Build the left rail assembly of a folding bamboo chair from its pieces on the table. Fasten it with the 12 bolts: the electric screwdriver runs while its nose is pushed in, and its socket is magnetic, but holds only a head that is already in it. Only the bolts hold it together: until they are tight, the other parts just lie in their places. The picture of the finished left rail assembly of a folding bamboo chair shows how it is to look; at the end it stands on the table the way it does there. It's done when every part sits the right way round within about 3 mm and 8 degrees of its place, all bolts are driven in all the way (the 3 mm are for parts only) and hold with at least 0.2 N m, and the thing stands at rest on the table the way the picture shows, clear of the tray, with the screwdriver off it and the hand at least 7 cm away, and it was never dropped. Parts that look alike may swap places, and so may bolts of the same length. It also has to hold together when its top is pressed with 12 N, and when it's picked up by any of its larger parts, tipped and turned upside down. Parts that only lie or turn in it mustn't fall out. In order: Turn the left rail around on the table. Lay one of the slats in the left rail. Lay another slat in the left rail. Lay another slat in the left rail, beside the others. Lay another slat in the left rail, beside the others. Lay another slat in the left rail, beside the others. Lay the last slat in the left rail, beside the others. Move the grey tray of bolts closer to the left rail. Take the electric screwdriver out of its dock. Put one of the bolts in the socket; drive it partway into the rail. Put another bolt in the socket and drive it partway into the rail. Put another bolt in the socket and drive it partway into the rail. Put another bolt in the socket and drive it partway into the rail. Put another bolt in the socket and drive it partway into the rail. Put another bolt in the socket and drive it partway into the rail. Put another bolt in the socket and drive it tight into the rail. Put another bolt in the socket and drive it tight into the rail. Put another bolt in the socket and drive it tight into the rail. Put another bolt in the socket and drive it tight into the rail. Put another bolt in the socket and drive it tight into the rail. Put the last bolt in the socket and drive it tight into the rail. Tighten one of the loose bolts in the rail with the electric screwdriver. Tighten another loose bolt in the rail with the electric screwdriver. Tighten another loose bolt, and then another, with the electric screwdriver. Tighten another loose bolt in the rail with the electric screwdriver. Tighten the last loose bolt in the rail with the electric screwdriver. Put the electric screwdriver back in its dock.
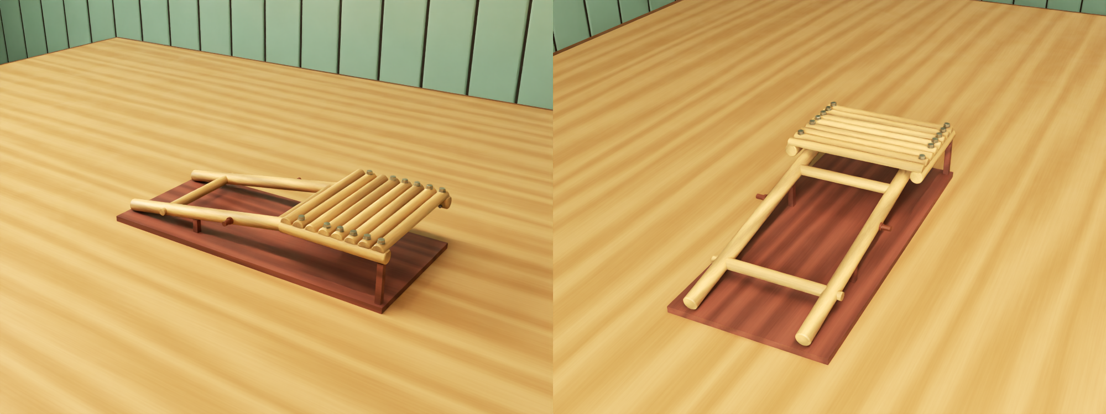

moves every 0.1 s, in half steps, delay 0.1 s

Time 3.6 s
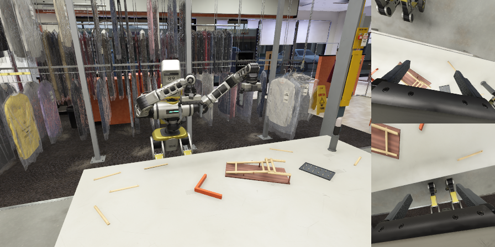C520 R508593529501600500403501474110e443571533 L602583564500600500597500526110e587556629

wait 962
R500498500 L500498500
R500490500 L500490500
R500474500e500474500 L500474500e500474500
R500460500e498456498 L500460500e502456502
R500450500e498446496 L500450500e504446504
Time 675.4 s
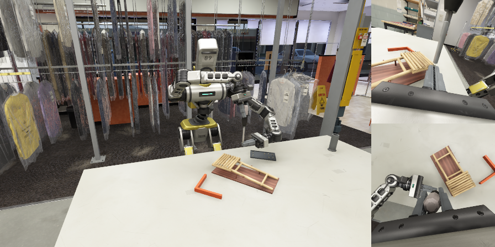C520 R584589513525592470422501437028e498538535 L582631515404513476476500597002e647611599

R500510500
R500510500
R500512500
R500514500
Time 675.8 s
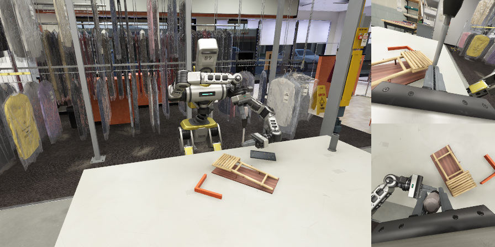C520 R584590513525592471422501437028e498539534 L582632516404514476476500597002e647611599

R500514500
L500492500
R500506502
R500498502
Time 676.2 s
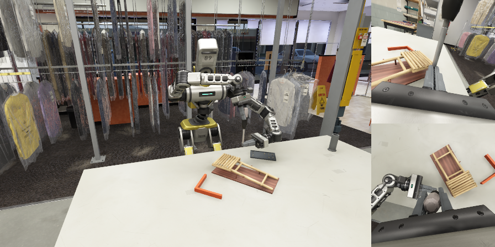C520 R584591513525592470422501437027e498540534 L582632516404514476476500597002e647611599

R500494500
R500494500e502492504
R500494502
R500496502
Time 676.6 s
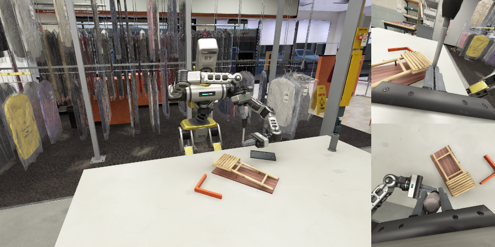C520 R584590513525592470422501437027e498538535 L582630515404513476476501597002e647611599

hold
hold
R500498502502500500500
hold
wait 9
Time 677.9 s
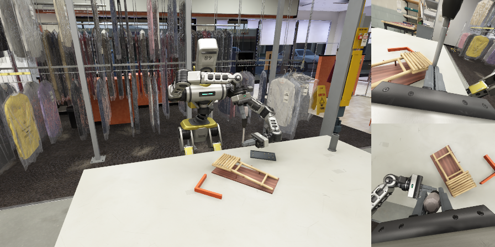C520 R584590513525592470422501437027e498538535 L582631516404513476476500597002e647611599

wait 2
L500502500500500500514
L500502500500500500512
hold
L504498502
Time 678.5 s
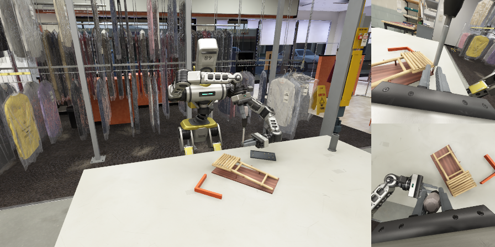C520 R584590514525592471422501437027e498538535 L582631516404513476476500597014e647611599

L510496504
L522496506504500496500
L532498510508498492495
R494498496 L542498514516496486500
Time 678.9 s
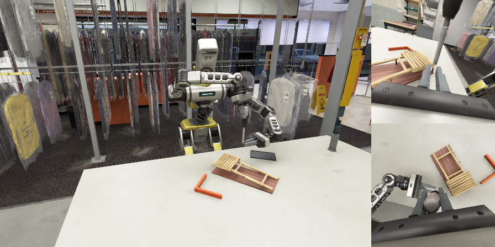C520 R584590514525592471422501437027e498538535 L586630517404516476476499597007e649609601

R486498490 L548500518526494478500
R472500482 L550500520534492468500
R456502472 L550500524542488460500
R442504458 L550502526544482456500
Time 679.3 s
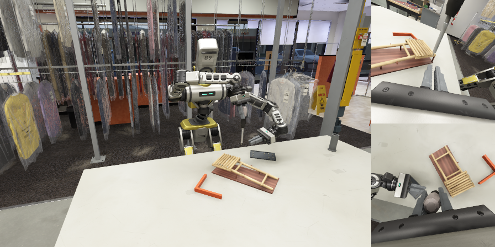C520 R580590510525592471422501437027e492539533 L596631521411539477468483593007e656597605

R428504446e436508490 L550504524544480456500
R420504440 L552510522542476456500
R420502442 L554516524540474454500
R424508448 L556524524536470452500
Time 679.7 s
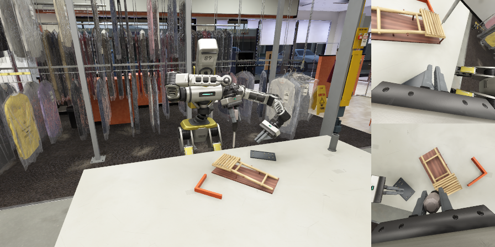C520 R566591500525592471422501437027e481541531 L606632526430569481448470580007e659589607

R430512452e446514500 L554532524534468452500
R438518456 L554536524530466452500
R446522462 L556538524526464452500e500482490
R454524470 L552536524522466454500
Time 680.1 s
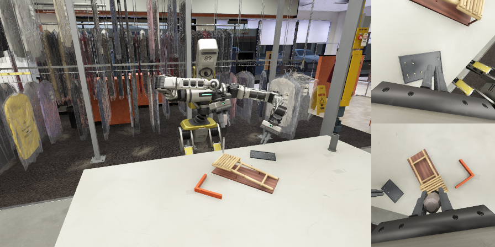C520 R550594489525592471422501437027e469545530 L618638531464593490421476556007e659584606

R464520476 L544530522516470460500
R476516482 L534524518512478468500
R484510488 L524516512508484478500
R490504494 L512508506504492488500
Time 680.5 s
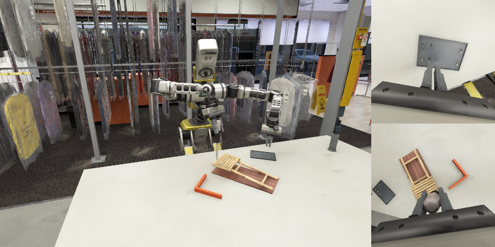C520 R542599482525592471422501437027e463550530 L629645536497600499406498533007e659582603

R496500498
L500500500
L500500500500500500500
hold
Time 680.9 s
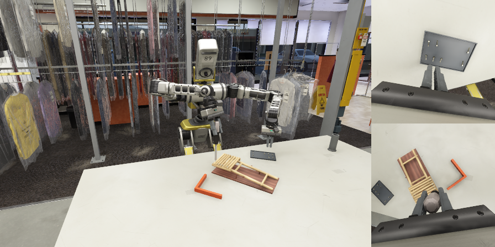C520 R541600482525592471422501437027e462550530 L630646537500600500405500531007e659582603

hold
hold
hold
hold
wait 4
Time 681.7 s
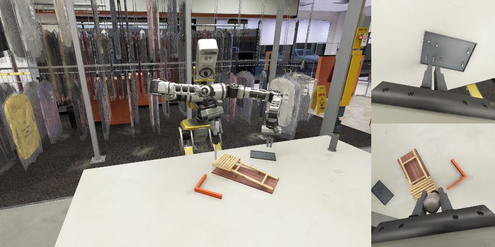C520 R541600482525592471422501437027e462550530 L630646537500600500405500531007e659582603

hold
hold
hold
hold
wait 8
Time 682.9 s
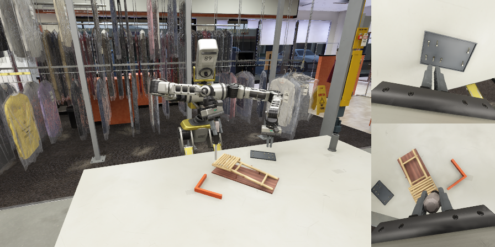C520 R541600482525592471422501437027e462550530 L630646537500600500405500531007e659582603

hold
hold
hold
hold
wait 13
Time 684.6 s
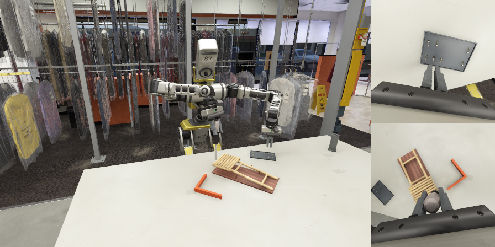C520 R541600482525592471422501437027e462550530 L630646537500600500405500531007e659582603

hold
hold
hold
hold
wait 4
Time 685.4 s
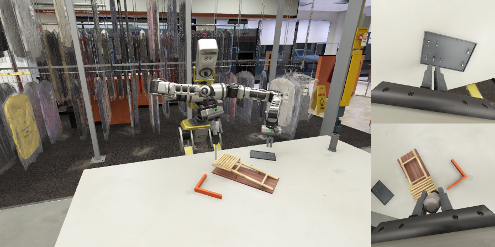C520 R541600482525592471422501437027e462550530 L630646537500600500405500531007e659582603

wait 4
R500502500 L500514500
R502504500 L500530500
R502508500 L500542498
R502508498 L498548496
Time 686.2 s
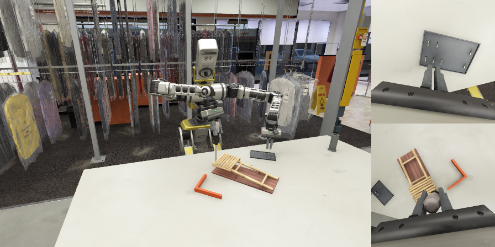C520 R541600482525592471422501437027e463550530 L630650537500600500405500531007e658583602

R500508500 L498538498
R500508502 L500524500
R500506502 L500514500
R500502500e502494500 L500508500
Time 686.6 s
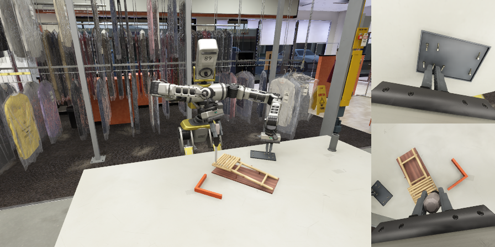C520 R541603482525592471422501437027e463551530 L630658536500600500405500531007e658586601

R500500500
hold
hold
L500504500500500500497
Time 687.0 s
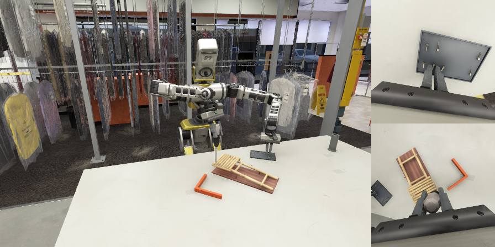C520 R541603482525592471422501437027e463550530 L630658536500600500405500531007e657586601

hold
L502504500500500500497
hold
hold
L502504500500500500504
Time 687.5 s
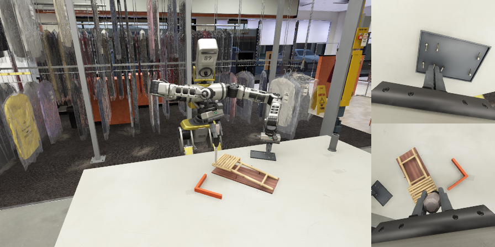C520 R541603482525592471422501437027e463550530 L630658536500600500405500531002e657586601

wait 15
R500500500
R498502500
hold
R498500502
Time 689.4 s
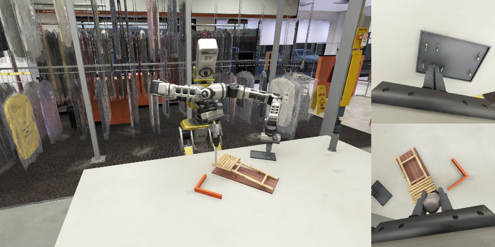C520 R541603482525592471422501437027e462551530 L630658536500600500405500531002e657586601

R500500502
R500502500
R502504500
R502504500
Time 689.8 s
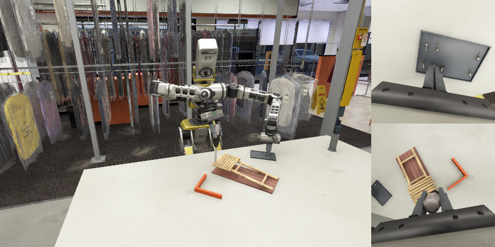C520 R541604482525592471422501437027e462551530 L630658536500600500405500531002e657586601

R500504500
hold
hold
hold
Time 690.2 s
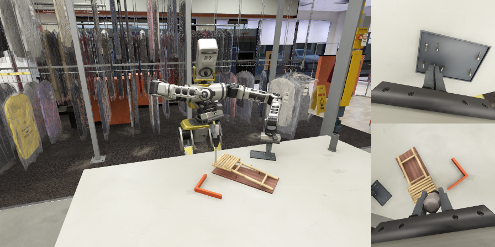C520 R541604482525592470422501437027e462551530 L630658536500600500405500531002e657586601

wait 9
R502504498
R504504496
R504504496
hold
R502504500
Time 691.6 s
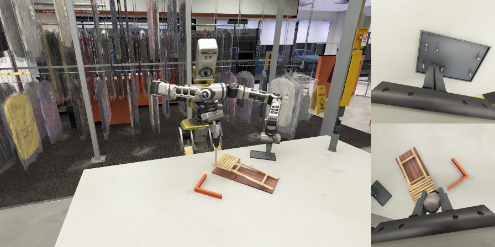C520 R541604481525592471422501437027e463551529 L630658536500600500405500531002e657586601

hold
R502502502
R500502502
hold
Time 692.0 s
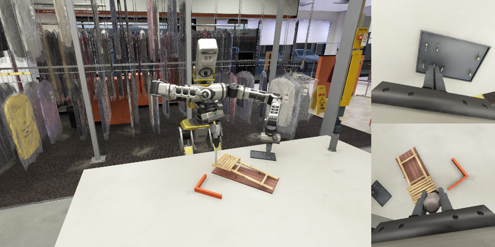C520 R541604482525592470422500437027e463551530 L630658536500600500405500531002e657586601

R498502498
hold
R498502498
R500502498
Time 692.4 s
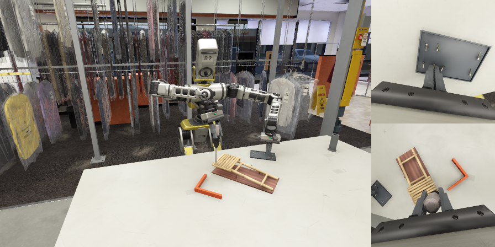C520 R541604482525592470422501437027e462551530 L630658536500600500405500531002e657586601

hold
R502502498
hold
R502502500
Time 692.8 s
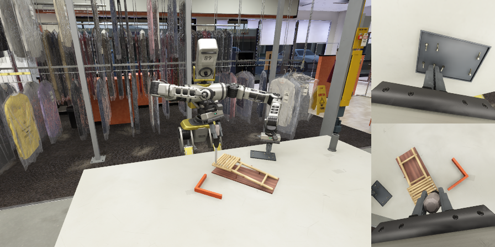C520 R541604481525592471422501437027e463551529 L630658536500600500405500531002e657586601

hold
hold
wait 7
L502502500
R500502500 L500494500500502502500
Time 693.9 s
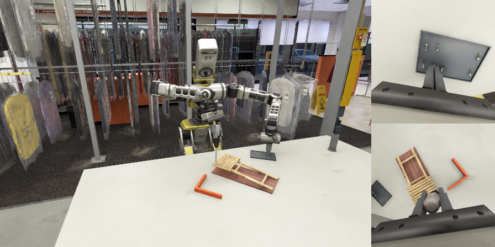C520 R541604482525592471422501437027e463551529 L630658536500600500405500531002e657586601

R500504500 L498484498498508508500
R500506500 L490470492496512514500
R500510500 L474464482492518518500
R500510500 L452466466490522522500
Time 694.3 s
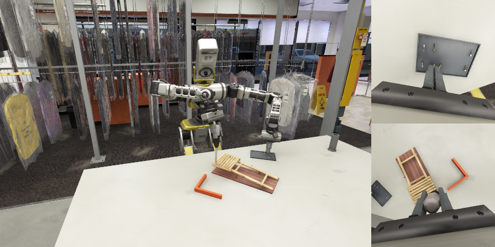C520 R541604482525592470422501437027e463551529 L628653535492600498408494538002e658585602

R500510498 L434474454490526526500
R500510498 L424480446488528528500
L420484442484528530500
L418484438482528530500
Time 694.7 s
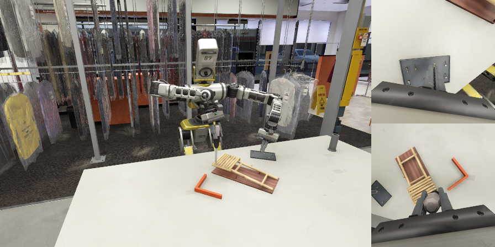C520 R541605482525592471422501437027e463551529 L613648524472596492420481557002e656587596

L418482436480528528500
R500510500 L418480436478526528500
L418478436478524528500
L416478436476524528500
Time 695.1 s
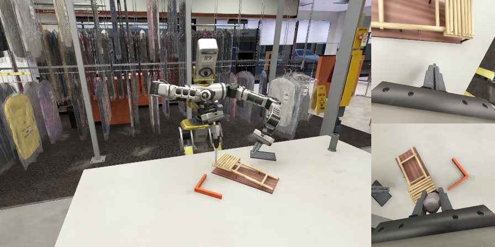C520 R541605482525592470422501437027e463551529 L593643508447584486442476577002e647593583

L414480438474524526500
L416478438472522526500
L418480440470520528500
L418488448468520528500
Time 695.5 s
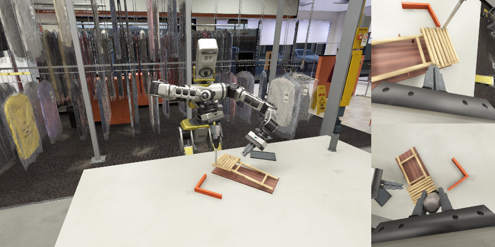C520 R541605482525592470422501437027e463551529 L574638495428567482461483591002e635599573

L422496460468520526500
L432508472472516524500
L448516484478512518500
L468516490486506510500
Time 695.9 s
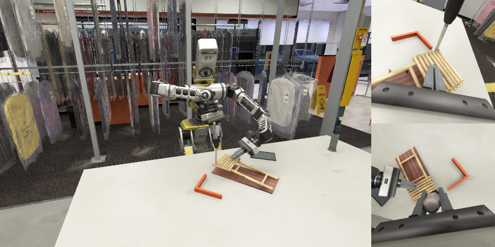C520 R541605482525592470422501437027e463552529 L560639488416550480474496597002e626605569

L484514494
L494514498
L496512500500500500500
L498510500
